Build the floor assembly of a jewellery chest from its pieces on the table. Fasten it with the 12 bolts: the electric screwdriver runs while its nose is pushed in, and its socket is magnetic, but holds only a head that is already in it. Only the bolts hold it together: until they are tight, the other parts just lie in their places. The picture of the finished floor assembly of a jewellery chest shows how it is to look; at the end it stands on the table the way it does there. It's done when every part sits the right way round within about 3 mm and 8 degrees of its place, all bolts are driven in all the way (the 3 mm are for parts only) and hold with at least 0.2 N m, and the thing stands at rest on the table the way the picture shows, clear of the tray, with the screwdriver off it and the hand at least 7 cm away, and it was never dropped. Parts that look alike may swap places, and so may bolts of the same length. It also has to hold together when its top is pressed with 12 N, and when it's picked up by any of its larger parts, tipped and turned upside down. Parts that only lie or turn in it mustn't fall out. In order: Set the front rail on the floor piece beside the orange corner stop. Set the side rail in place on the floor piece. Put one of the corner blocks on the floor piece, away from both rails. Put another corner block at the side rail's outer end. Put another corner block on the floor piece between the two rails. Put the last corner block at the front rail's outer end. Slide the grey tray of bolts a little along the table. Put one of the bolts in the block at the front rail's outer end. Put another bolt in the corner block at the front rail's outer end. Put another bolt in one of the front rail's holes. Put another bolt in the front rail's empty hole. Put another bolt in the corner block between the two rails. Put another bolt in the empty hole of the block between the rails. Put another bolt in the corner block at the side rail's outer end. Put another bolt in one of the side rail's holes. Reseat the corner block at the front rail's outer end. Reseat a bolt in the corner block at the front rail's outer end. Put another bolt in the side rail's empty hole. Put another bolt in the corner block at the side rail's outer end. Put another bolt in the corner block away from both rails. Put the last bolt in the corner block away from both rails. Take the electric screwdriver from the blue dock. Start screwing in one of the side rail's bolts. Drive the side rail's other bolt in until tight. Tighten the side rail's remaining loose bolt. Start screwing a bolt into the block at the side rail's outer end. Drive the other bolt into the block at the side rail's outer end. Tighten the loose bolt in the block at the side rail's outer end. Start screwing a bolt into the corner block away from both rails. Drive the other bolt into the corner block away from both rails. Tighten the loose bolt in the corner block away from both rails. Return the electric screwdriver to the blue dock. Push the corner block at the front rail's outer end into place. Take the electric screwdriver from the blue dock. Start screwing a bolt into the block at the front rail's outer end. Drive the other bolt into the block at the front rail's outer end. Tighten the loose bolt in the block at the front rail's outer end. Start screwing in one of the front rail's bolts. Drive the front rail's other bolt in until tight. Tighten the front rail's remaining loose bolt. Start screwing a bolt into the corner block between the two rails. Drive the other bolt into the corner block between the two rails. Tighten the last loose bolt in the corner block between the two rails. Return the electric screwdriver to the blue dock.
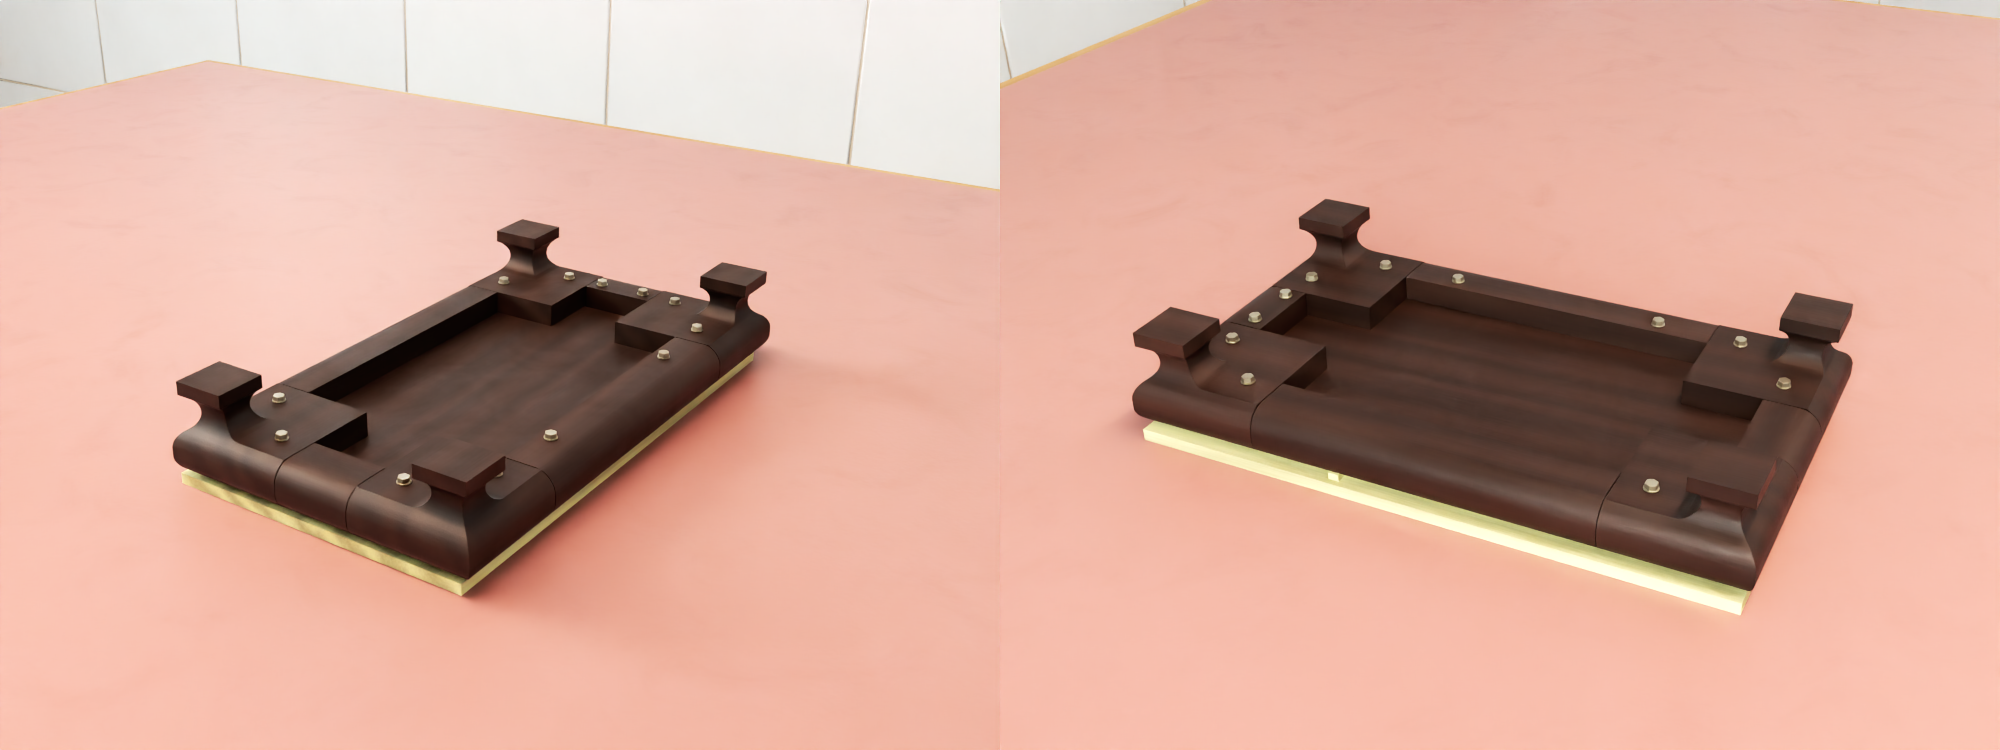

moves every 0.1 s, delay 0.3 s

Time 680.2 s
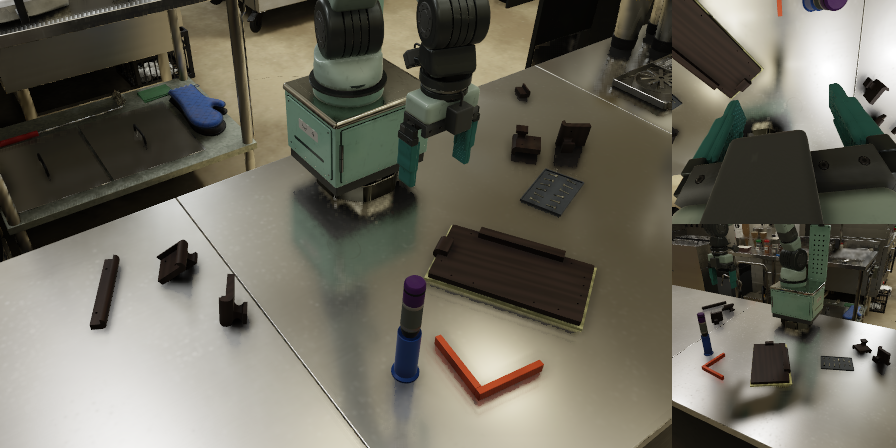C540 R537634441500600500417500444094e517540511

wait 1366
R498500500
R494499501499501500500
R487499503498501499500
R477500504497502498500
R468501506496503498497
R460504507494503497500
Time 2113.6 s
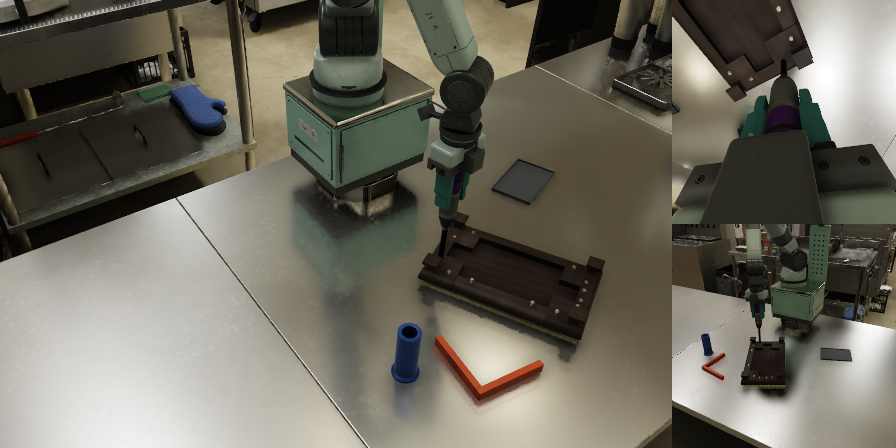C540 R551674472500600500427500431033e512548496

hold
hold
hold
R499504501
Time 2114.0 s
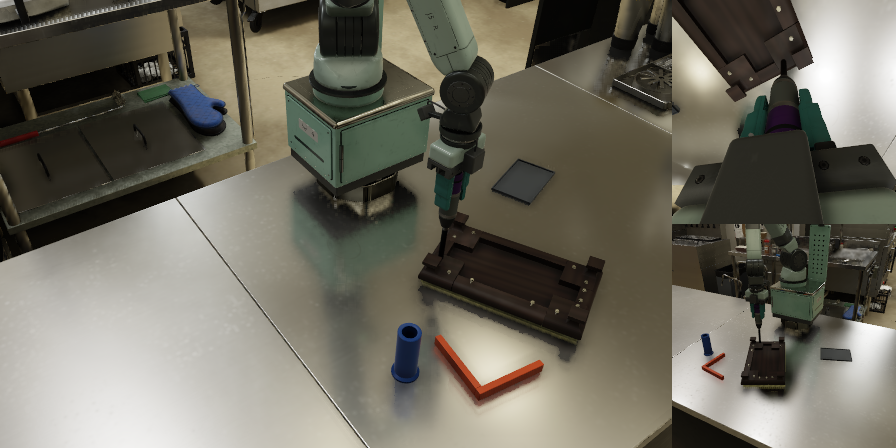C540 R551674472500600500427500431033e512548496

hold
hold
hold
hold
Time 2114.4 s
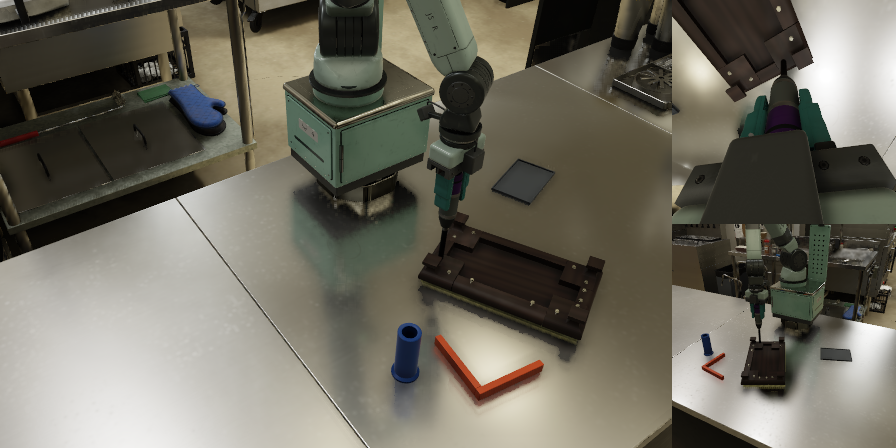C540 R551674472500600500428500431033e512548495

hold
hold
hold
R500503500
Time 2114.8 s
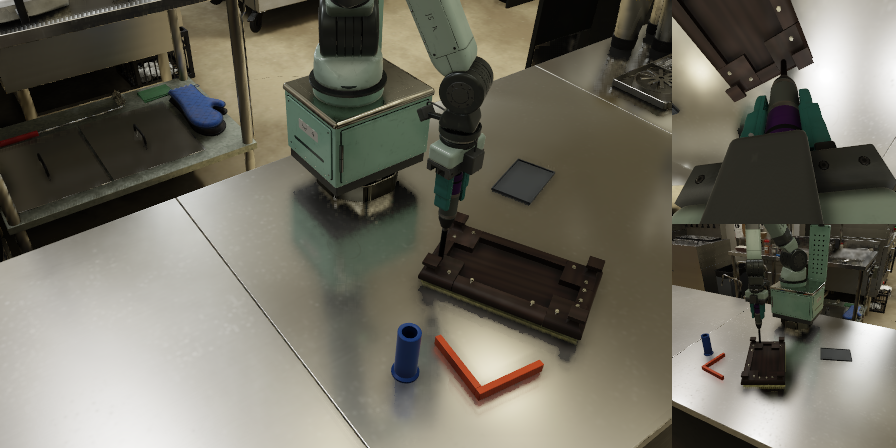C540 R551674472500600500427500431033e512548495

hold
hold
hold
R499504501
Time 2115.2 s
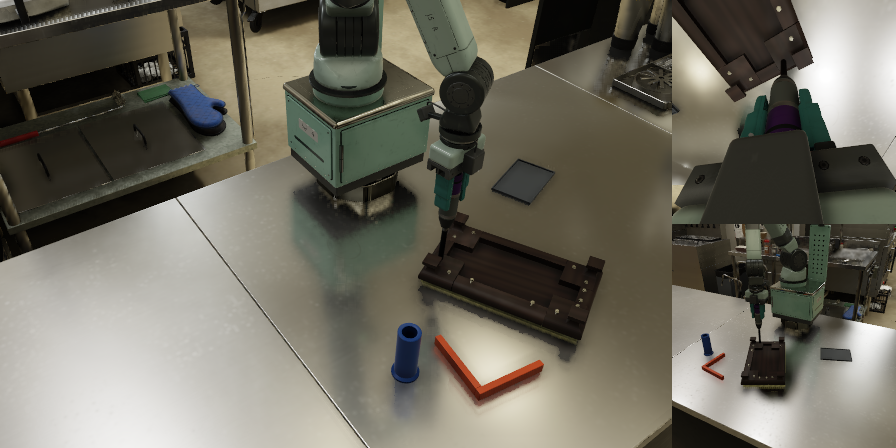C540 R551674472500600500428500431033e512548495

hold
hold
hold
hold
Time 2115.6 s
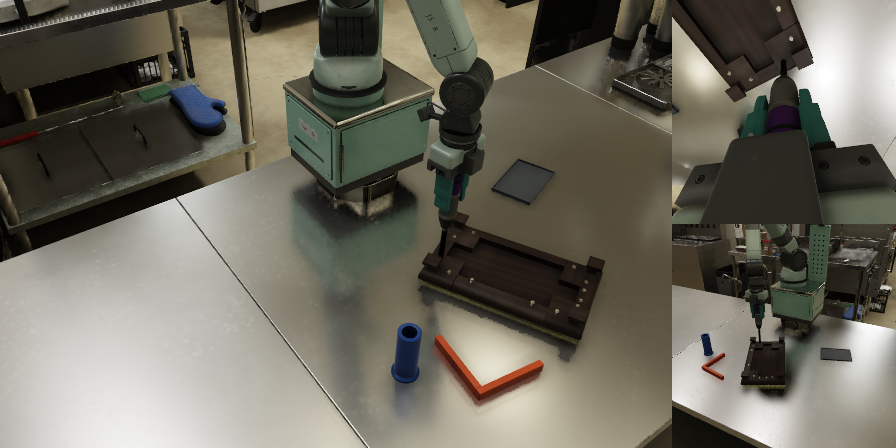C540 R551675472500600500428500431033e512548495

hold
hold
R500502501500499500500
R500500501500497500500
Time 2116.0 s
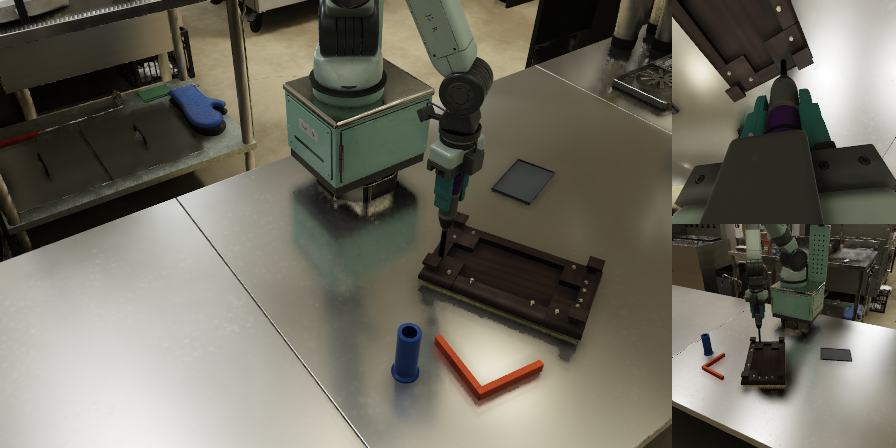C540 R551675472500600500428500431033e512548495

R499496501500496500500
R499490500
R500487500
R501491500
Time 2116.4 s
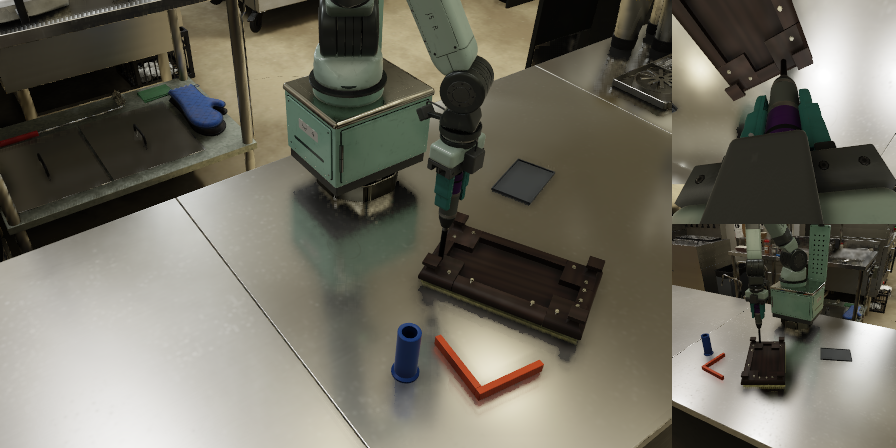C540 R551673472500600500430500428033e512547496

hold
R500499500
hold
hold
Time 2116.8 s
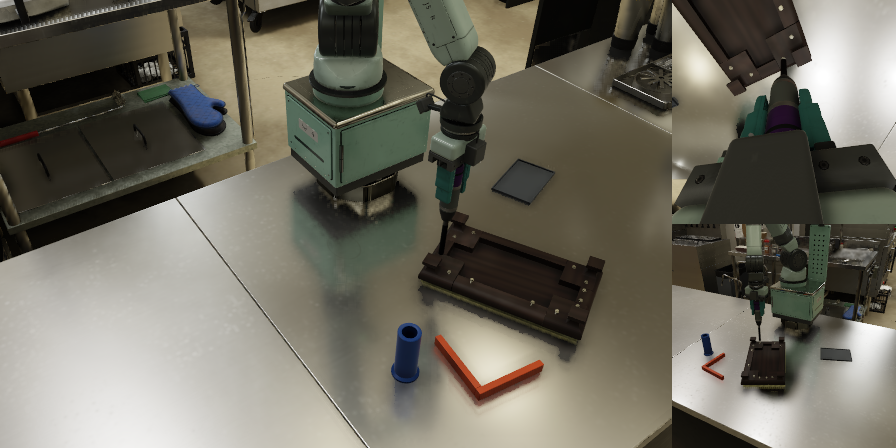C540 R551670472500600500430500428033e510546498

R500497499
R501493496
R503490489501500500500
R506490479502500500500
R506492475
R505497479501500499500
R503500486
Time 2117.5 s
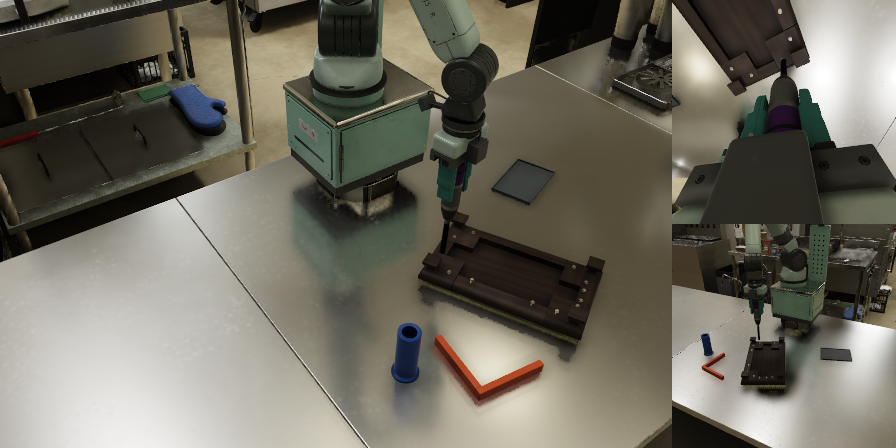C540 R552667469500600501430500428033e509547497

R501500494
hold
hold
hold
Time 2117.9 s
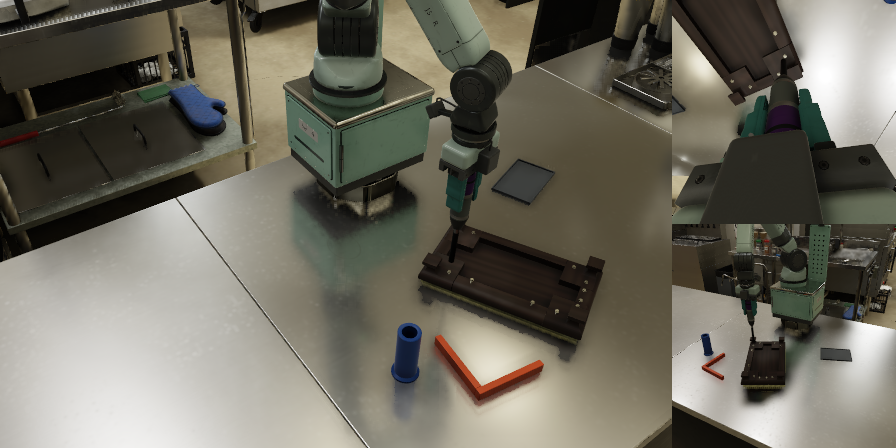C540 R554666461501600502430502428033e508549493

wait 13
R500499501499500500500
R499499503498500499500
R498497504497500498500
R498495503496500498500
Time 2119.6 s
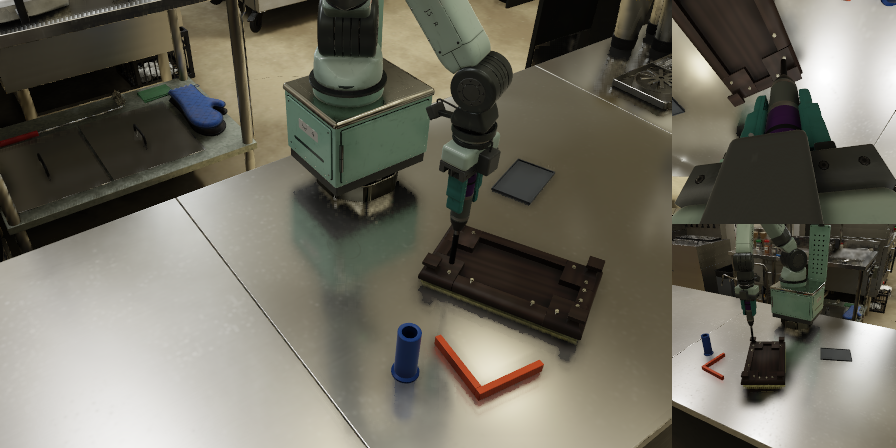C540 R554666461501600502430502428033e508549493

R499495501497500498500
R500497498500500499500
R501498497
hold
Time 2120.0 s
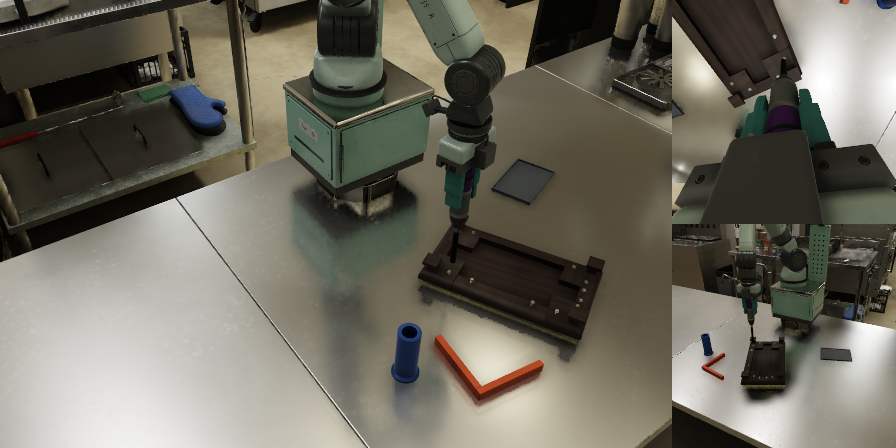C540 R553665462504600497431501428033e508546497

hold
hold
hold
hold
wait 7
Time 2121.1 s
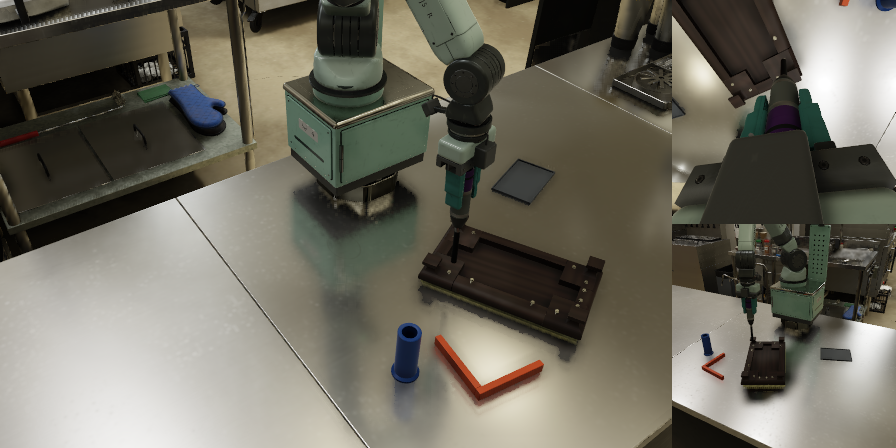C540 R554665462504600498431501428033e507547497

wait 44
R500501500
R499504500
R499507501501500500500e498505492
R499509501501500501500
R499509501501500501500
R500508501
R500506500
